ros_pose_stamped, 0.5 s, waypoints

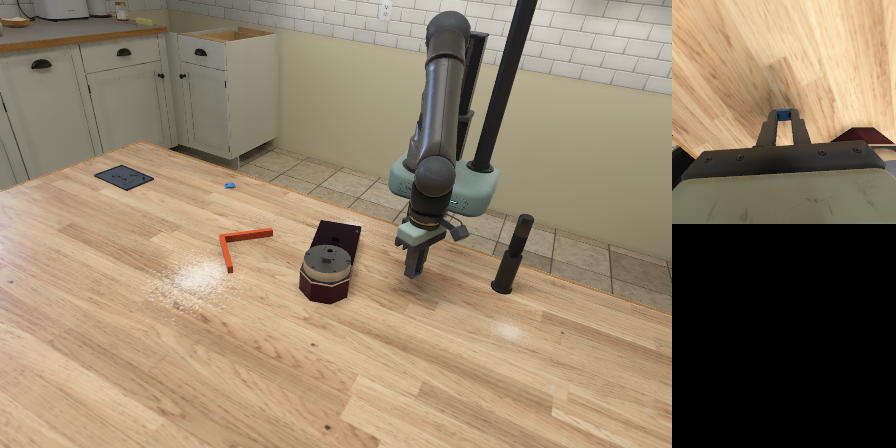R 588 141 57, 1 0 -100, 93 -37 0, 19. Base. Camera 1333 289 617, -77 -36 -53, -46 88 8
pose: {position: {x: 0.5884, y: 0.1406, z: 0.0570}, orientation: {x: 0.827, y: 0.562, z: 0.004, w: 0.000}}
gripper: {position: 0.0190}
base: {forward: 0.0000, left: 0.0000, turn_left: 0.000}

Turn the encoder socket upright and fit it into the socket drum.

pose: {position: {x: 0.6303, y: 0.0605, z: 0.0923}, orientation: {x: 0.924, y: 0.383, z: 0.004, w: 0.001}}
gripper: {position: 0.0097}
base: {forward: 0.0000, left: -0.0001, turn_left: 0.000}
